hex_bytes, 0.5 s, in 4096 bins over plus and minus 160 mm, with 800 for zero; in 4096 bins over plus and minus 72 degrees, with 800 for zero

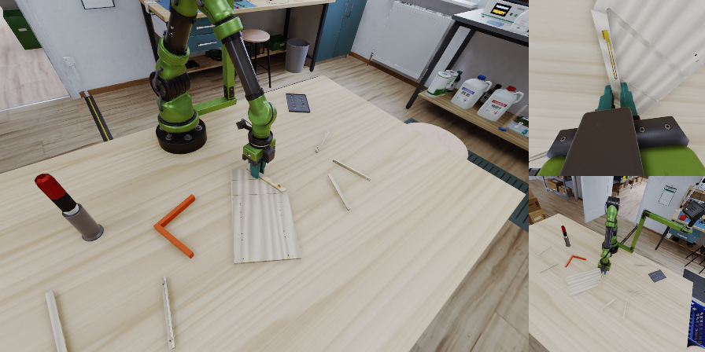R 22 564 523, 0 100 0, -62 0 -78, 15. Camera 584, 6 74 67, 100 -8 0

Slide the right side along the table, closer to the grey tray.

7727958077FB7FE800B80
